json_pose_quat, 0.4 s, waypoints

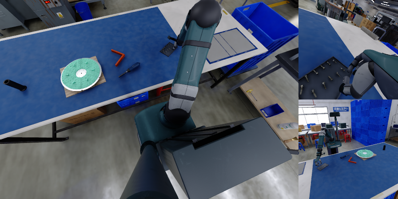R 628 -297 28, 24 14 -96, 65 -75 6, 6, tips 17 30 105, 19 59 106, 6 43 73. Base. Camera -7 155 676, 34 -12 -93, -33 -95 0
{"arm": {"position": [0.628, -0.297, 0.028], "rotation": [0.023, -0.926, -0.350, -0.140], "gripper": 0.006, "thumb": [0.017, 0.030, 0.105], "index": [0.019, 0.059, 0.106], "middle": [0.006, 0.043, 0.073]}, "base": [0.000, 0.000, 0.000]}

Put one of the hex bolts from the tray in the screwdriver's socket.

{"arm": {"rotation": [0.023, -0.926, -0.351, -0.140], "gripper": 0.000, "thumb": [0.018, 0.033, 0.106], "index": [0.018, 0.061, 0.108]}}
